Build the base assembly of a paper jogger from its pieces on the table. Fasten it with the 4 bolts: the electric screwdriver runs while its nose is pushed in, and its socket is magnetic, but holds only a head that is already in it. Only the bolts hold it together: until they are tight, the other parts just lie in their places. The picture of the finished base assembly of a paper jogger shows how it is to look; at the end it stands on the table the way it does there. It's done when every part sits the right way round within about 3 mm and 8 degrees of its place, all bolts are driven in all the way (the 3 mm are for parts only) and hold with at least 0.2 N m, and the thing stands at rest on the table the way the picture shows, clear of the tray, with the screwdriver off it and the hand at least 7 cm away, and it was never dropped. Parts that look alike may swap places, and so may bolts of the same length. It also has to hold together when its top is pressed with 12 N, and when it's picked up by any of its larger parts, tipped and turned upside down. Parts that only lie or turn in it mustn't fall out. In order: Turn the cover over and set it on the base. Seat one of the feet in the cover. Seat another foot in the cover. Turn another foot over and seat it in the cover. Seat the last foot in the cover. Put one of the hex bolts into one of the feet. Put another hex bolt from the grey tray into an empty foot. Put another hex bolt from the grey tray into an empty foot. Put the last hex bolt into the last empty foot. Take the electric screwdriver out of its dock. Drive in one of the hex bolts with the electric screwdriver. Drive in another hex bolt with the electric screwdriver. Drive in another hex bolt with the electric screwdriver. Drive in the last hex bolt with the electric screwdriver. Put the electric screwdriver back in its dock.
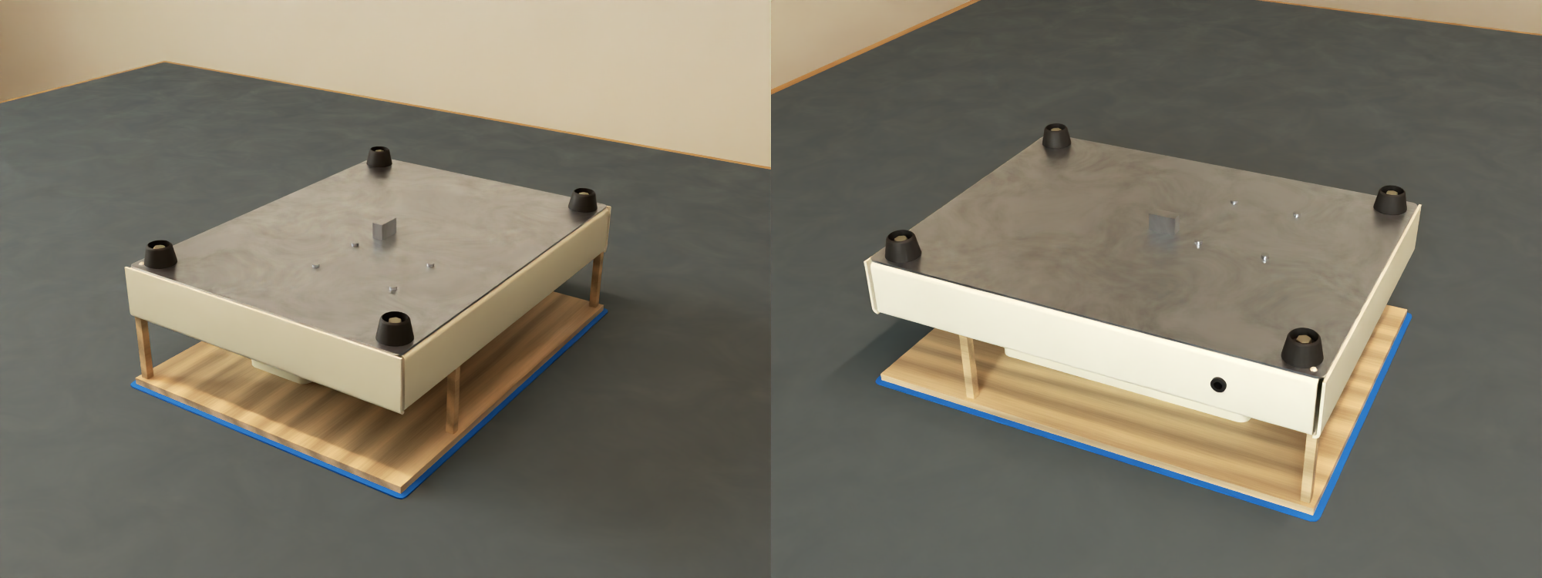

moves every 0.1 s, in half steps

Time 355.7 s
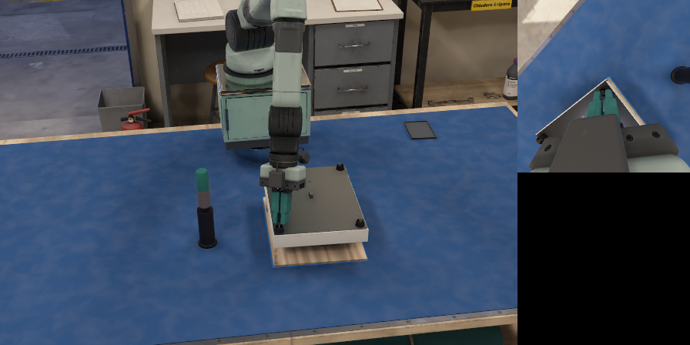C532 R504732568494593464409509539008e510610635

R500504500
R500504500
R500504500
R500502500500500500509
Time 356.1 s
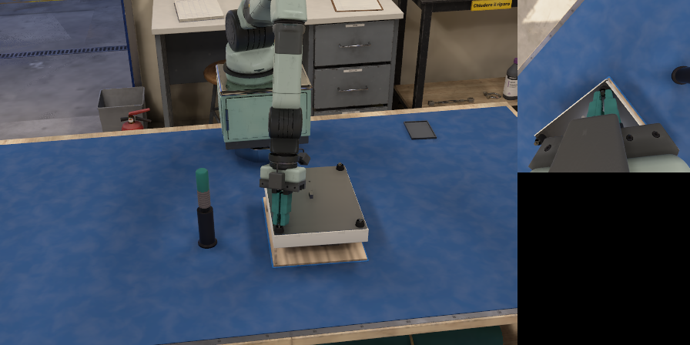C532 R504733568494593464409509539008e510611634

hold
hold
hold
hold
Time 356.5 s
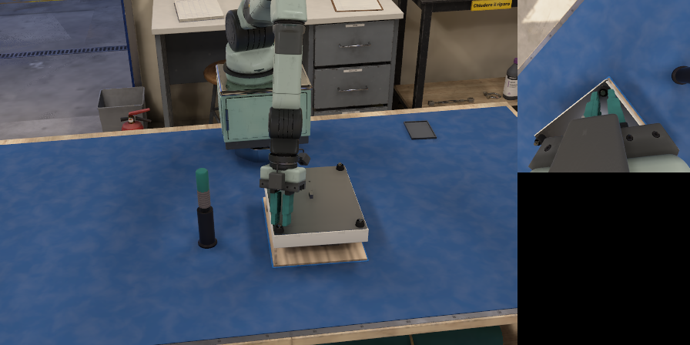C532 R504733568494593464409509539017e510611634

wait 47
R500498500
R500488500
R500474500
R496450501
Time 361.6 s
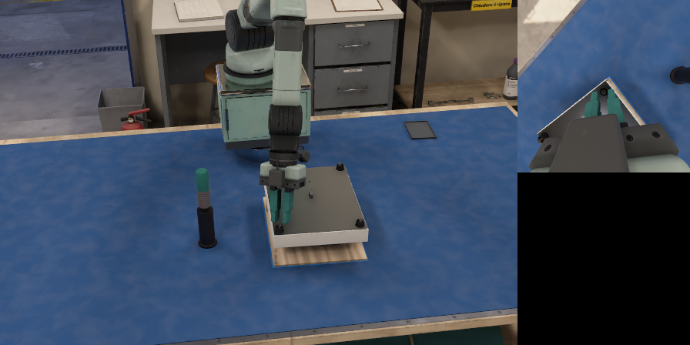C532 R504730568494593464409509539017e510609636

R488430505503498500506
R469420513509496498500
R447424522514494498514
R427440529517492498500
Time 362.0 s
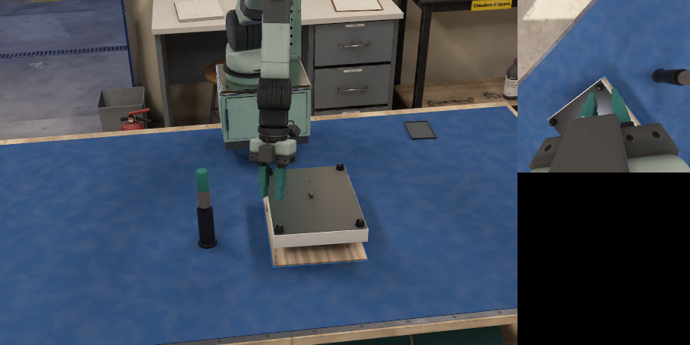C532 R497714570496595469408508537031e502598643

R411456534520490499508
R406468538521488497500
R404468538521488497508
R407470536523490499500
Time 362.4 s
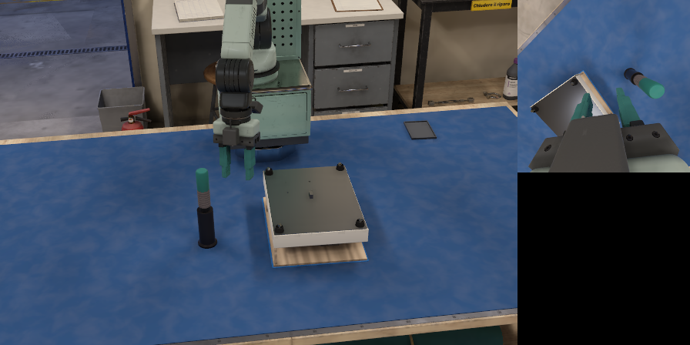C532 R477705578499599483405505530047e487592648

R412474533523490499505
R424478528518492500500
R439484524514494501500
R462498514508496501500
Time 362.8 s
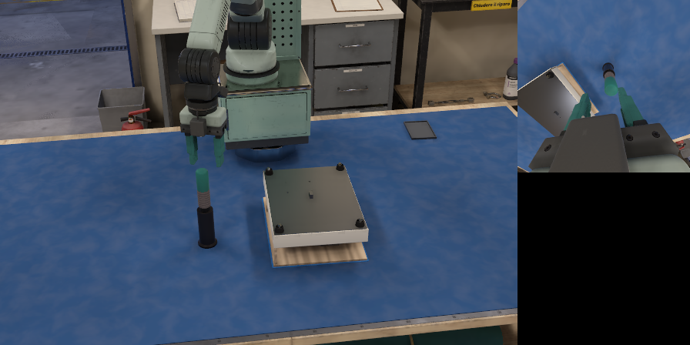C532 R461701585500600497403501524052e479592648

R481512506
R494512502503500500500
hold
hold
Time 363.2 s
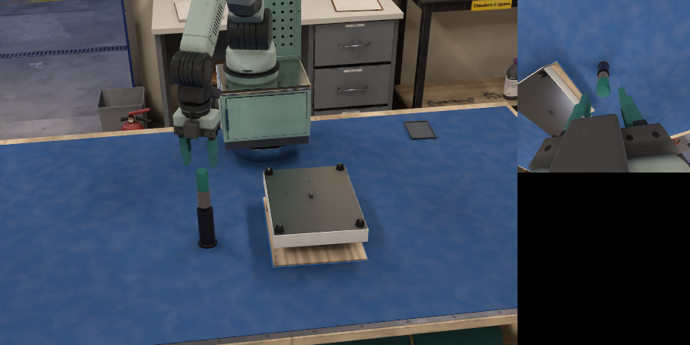C532 R458702586501600500403501524052e477593647

hold
hold
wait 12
R502510499
R502522499
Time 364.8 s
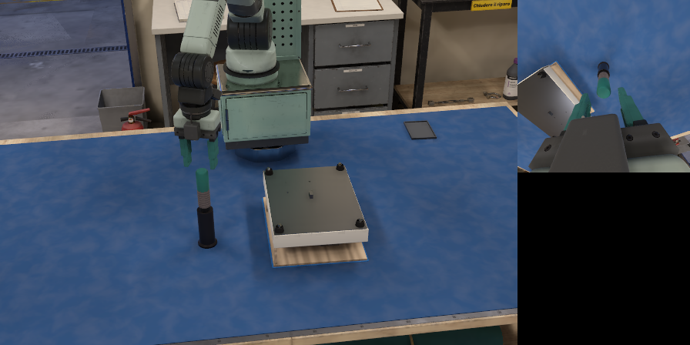C532 R458704586500600500403501524052e477593647

R500544500
R500564500500500500490
R502570499
R502560499
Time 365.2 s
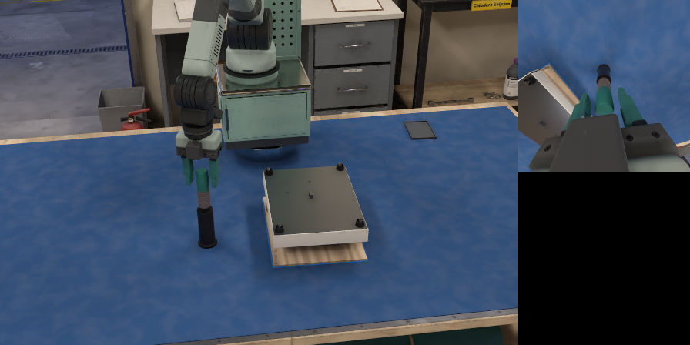C532 R458717585500600500403500524044e476599641

R500544500
R500528500
R500514500
R500504500500500500460
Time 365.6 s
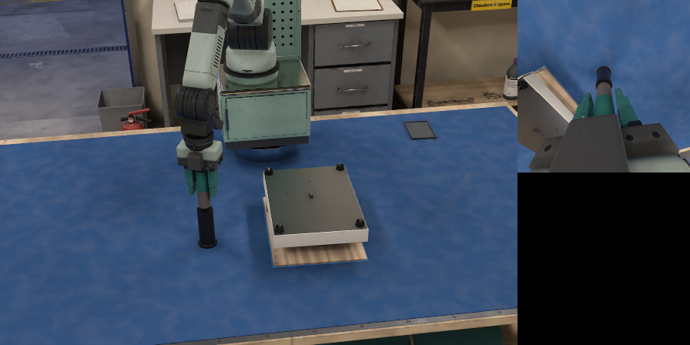C532 R458722585500600500403500524035e475603637

R500500500500500500460
R500500500500500500490
R500500500500500500490
R500500500500500500490
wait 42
R500498500
R500486500
R500468500
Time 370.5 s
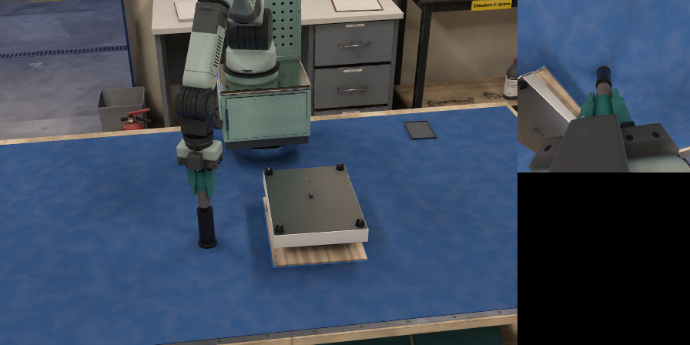C532 R458721586500600500403500524029e475602638

R500440500
R500416500
R502402499
R505394496500498500500
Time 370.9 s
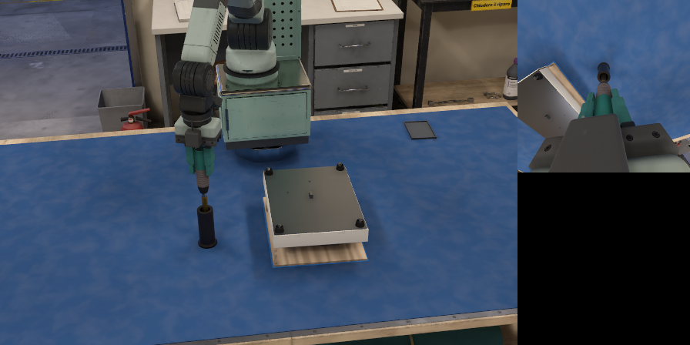C532 R459705586500600500403501524029e477594646

R522400489500494500500
R544414481500490500500
R569448467500484500500
R586480455500480500500
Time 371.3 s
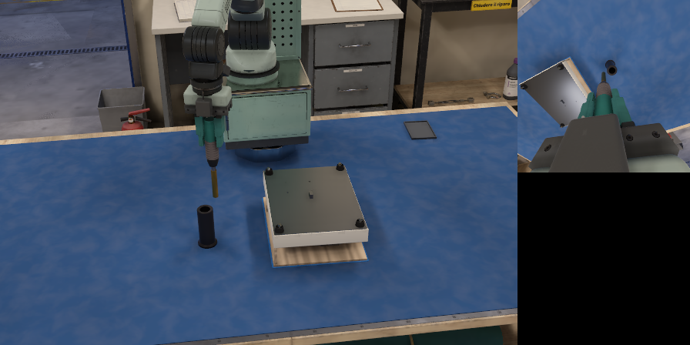C532 R468687581500600500401501516029e482589652

R596500452500478500500
R600506451499478498500
R597510453500478500500
R588510456498480501500
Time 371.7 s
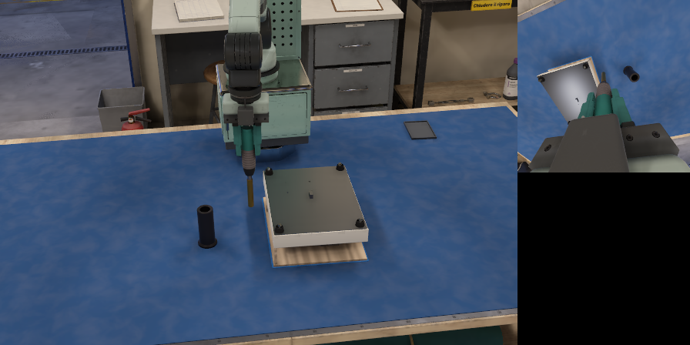C532 R489688571500600500400500499029e489595645

R577508460497482500500
R562508471499486498500
R535512483500492500500
R516514491500496500500
